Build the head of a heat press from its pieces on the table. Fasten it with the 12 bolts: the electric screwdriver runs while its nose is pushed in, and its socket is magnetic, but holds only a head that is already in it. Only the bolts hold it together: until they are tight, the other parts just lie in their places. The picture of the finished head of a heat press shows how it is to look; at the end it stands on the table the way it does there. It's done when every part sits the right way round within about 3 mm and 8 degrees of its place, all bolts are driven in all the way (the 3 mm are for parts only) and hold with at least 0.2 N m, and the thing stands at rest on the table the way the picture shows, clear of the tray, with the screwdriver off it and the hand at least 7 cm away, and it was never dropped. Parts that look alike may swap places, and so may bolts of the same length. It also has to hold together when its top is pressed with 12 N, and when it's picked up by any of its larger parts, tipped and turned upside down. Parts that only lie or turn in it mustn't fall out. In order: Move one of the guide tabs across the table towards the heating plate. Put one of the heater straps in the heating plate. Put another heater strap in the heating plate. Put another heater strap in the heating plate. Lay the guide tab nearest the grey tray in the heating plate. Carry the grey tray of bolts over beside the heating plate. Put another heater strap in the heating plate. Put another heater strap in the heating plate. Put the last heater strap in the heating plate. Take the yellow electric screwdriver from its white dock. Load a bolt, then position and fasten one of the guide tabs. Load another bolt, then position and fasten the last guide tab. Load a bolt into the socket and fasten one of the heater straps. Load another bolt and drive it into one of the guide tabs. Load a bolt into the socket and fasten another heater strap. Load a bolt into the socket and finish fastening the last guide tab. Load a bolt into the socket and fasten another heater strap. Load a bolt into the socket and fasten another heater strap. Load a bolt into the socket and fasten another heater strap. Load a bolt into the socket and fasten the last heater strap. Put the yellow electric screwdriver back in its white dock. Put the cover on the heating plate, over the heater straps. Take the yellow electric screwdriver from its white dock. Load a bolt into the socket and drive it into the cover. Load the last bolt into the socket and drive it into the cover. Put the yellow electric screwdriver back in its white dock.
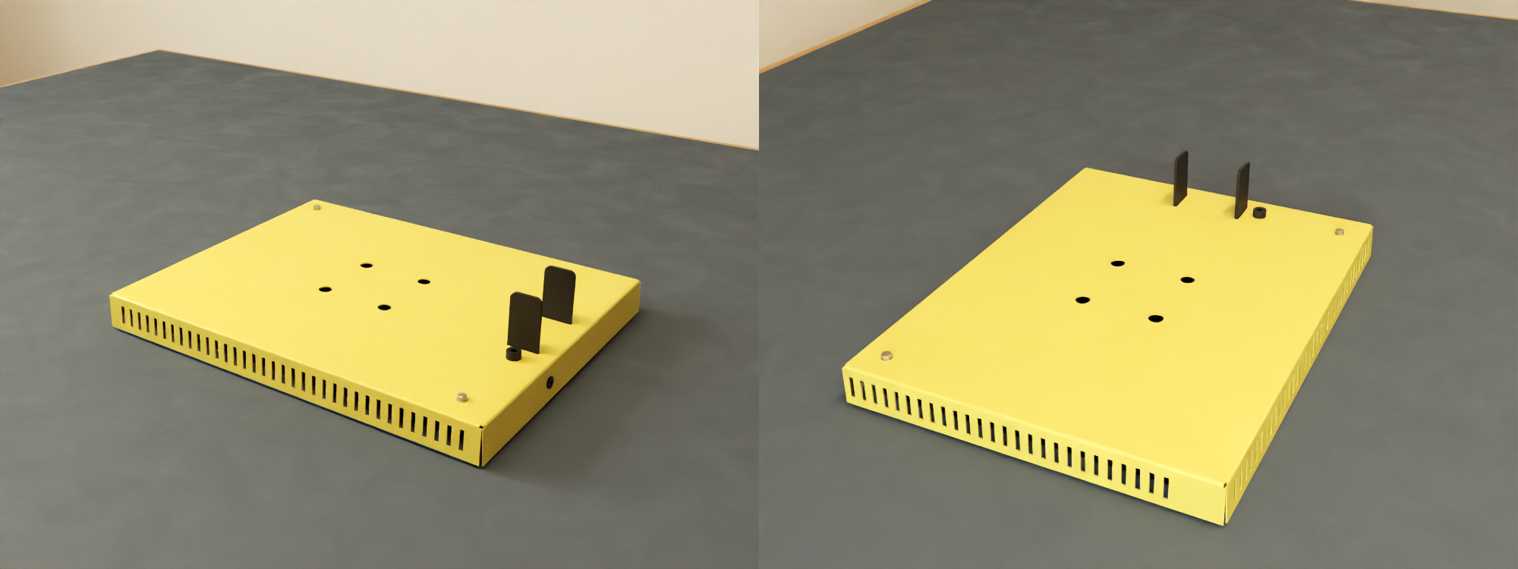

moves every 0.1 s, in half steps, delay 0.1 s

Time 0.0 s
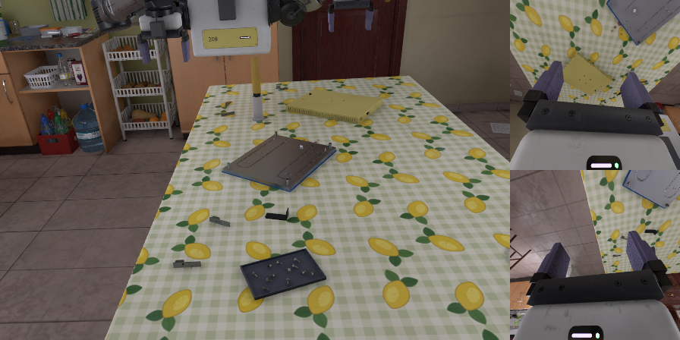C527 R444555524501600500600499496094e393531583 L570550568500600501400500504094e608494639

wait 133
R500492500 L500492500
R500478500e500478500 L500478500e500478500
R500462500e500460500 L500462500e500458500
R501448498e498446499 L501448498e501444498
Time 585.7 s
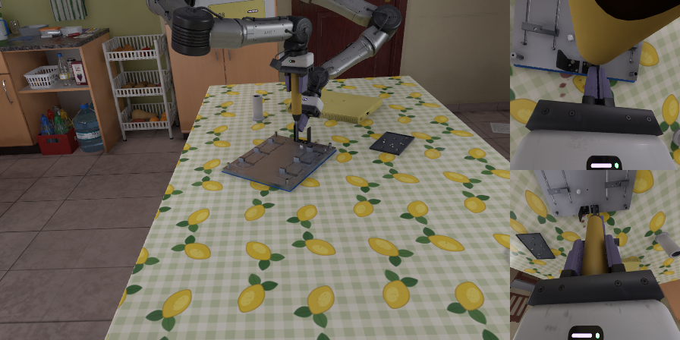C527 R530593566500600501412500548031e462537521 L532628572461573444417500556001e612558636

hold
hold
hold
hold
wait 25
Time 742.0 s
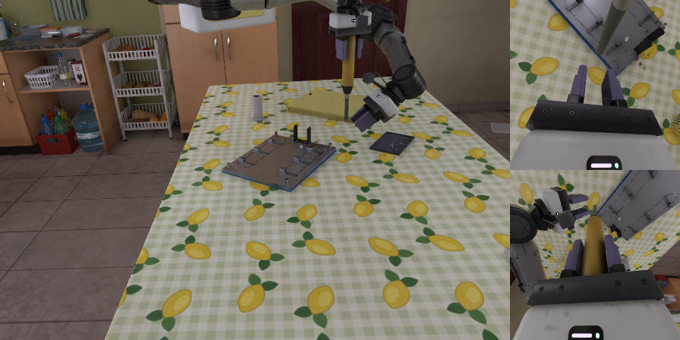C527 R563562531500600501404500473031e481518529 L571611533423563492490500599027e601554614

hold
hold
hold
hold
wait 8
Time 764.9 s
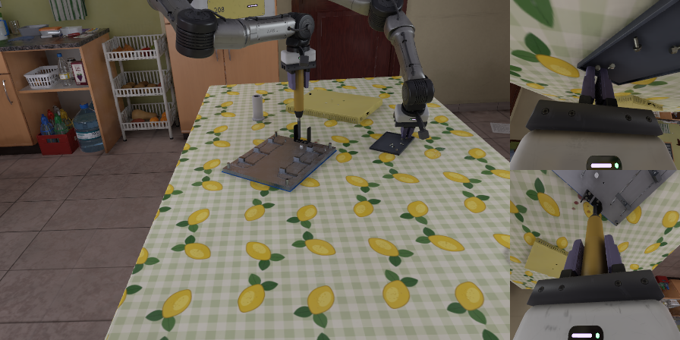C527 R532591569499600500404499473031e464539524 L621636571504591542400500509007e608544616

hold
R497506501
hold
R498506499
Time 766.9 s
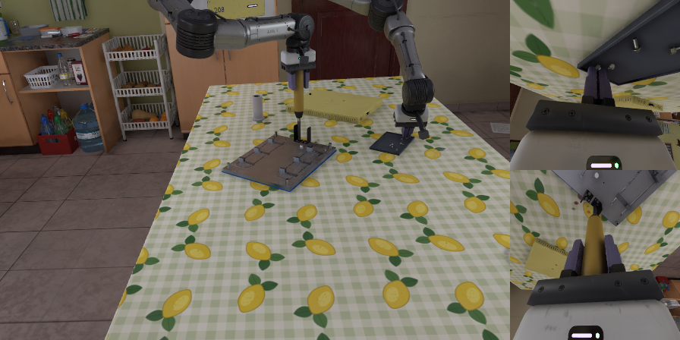C527 R532592569500600500404500473031e465539524 L621636571504591542400500509002e608544616

hold
hold
hold
hold
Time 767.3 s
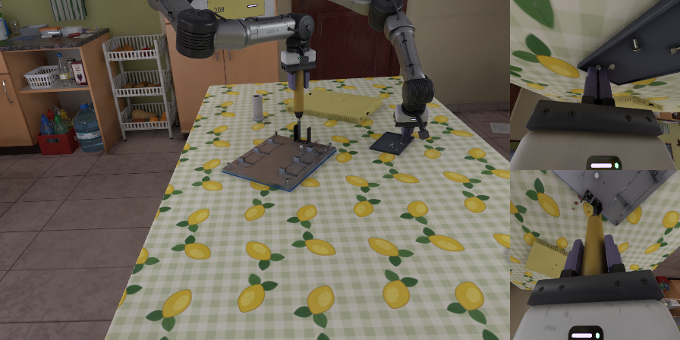C527 R532592569500600500404500473031e465539524 L621636571504591542400500509002e608544616

hold
hold
R499506502 L501502503
R499508502 L501498503
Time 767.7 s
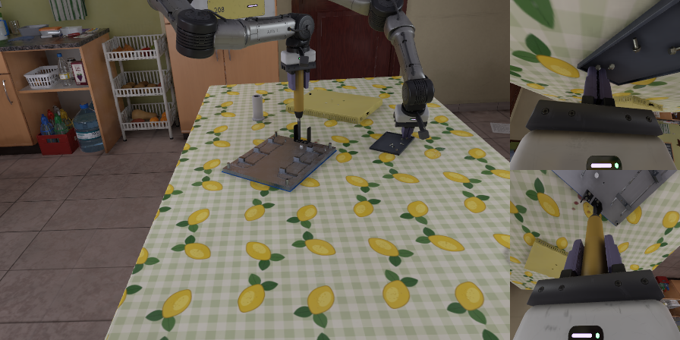C527 R532592569500600500404500473031e465539524 L621636571504591542400500509002e608544616

R497508501 L500488504
R497508501 L499476502
L493472496500502504500e511476502
L482476487496508514500
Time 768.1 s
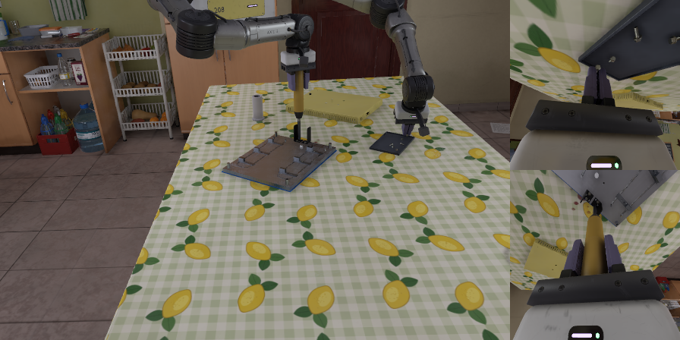C527 R532592569500600500404500473031e465539524 L621633571504591542400500509002e609543617

L465480477492516525500
R497508501 L448480466487526537500
L431480456480534549500
R498508499 L418478446470542557500
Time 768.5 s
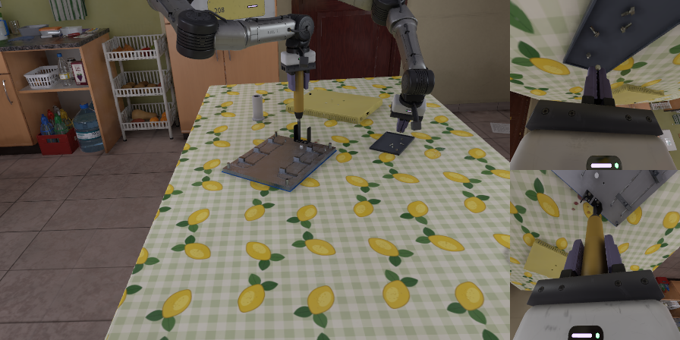C527 R532593569500600499404500473031e465539524 L613628565490593536405481524002e610540617

L410476441462546559500e496512502
L405472438455548559500
R497508501 L402470434450546556500
L404472435445544553500
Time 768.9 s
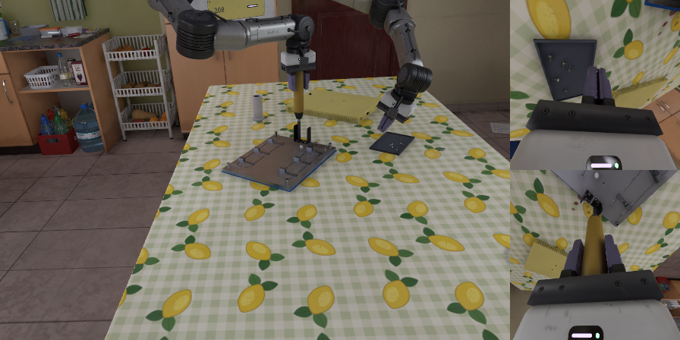C527 R532593569500600500404500473031e465539524 L594623553460590518433458561002e609543617

L406472436439542550500e481534496
R498508499 L411472439437540546500
L419472444439532538500
R497508501 L430476453446524531500
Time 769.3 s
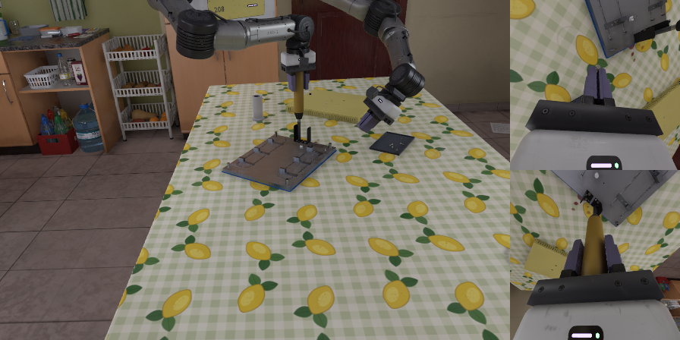C527 R532593569500600500404500473031e465539524 L577617541437577500465471589002e605550616

L446478465457518521500
L466486475471510513500
L482492487484504507500
L491498495493502503500
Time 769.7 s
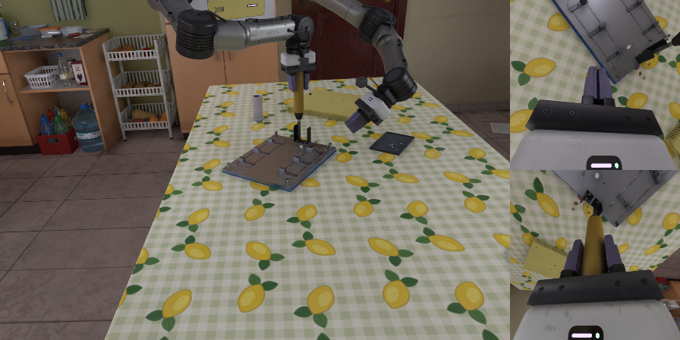C527 R532593569500600500404500472031e464539524 L565613532424563487481498598002e602556616

hold
hold
hold
hold
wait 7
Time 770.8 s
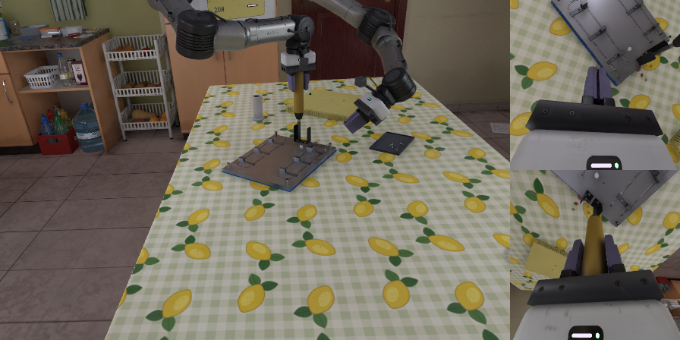C527 R532593569500600500404500473031e464539524 L565613532423563487482499598002e601557616

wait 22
R497504501
R497496501
R497482501
R497464501
R497444501501500503500
